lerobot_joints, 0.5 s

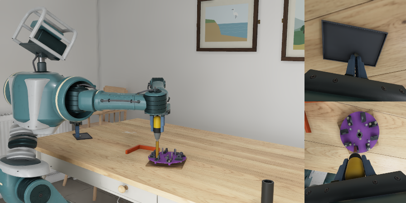R joints 88 64 -81 108 -88 97 21, 432 -302 173, 1 1 -100, 41 -91 0, 36. L joints 40 51 -34 80 59 -97 165, 488 413 15, 0 0 -100, -46 -89 0, 4. Torso joints 329. Base. Camera -783 -1405 543, 72 68 -14, 68 -73 0
{"right_j1.pos": 88.4, "right_j2.pos": 63.5, "right_j3.pos": -81.2, "right_j4.pos": 108.1, "right_j5.pos": -88.4, "right_j6.pos": 96.8, "right_j7.pos": 20.5, "right_grip.pos": 33, "left_j1.pos": 39.9, "left_j2.pos": 50.9, "left_j3.pos": -34.0, "left_j4.pos": 80.5, "left_j5.pos": 59.2, "left_j6.pos": -96.5, "left_j7.pos": 165.3, "left_grip.pos": 4, "t1.pos": 329.2, "forward.pos": 0.0, "left.pos": 0.0, "turn_left.pos": 0.0}

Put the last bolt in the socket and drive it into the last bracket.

{"right_j1.pos": 88.0, "right_j2.pos": 63.7, "right_j3.pos": -81.4, "right_j4.pos": 108.2, "right_j5.pos": -88.6, "right_j6.pos": 96.2, "right_j7.pos": 20.4, "right_grip.pos": 0, "left_j1.pos": 39.9, "left_j2.pos": 50.9, "left_j3.pos": -34.0, "left_j4.pos": 80.3, "left_j5.pos": 59.1, "left_j6.pos": -96.5, "left_j7.pos": 165.2, "left_grip.pos": 0, "t1.pos": 329.1, "forward.pos": 0.0, "left.pos": -0.1, "turn_left.pos": 0.0}
